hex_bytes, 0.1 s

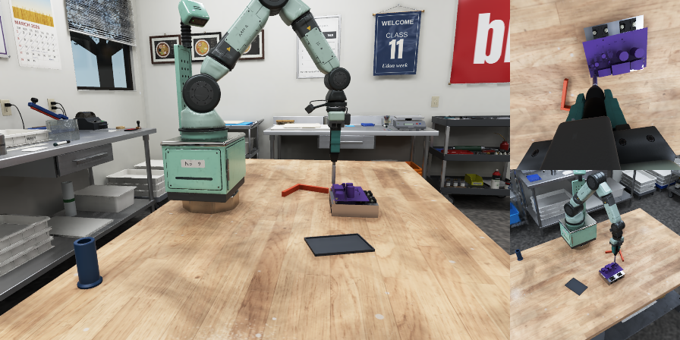R 266 181 1125, 0 100 0, -16 0 -99, 33. Camera 372, 0 22 98, 100 2 0

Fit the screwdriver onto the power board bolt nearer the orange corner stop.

7FA7FC806800800800FF8
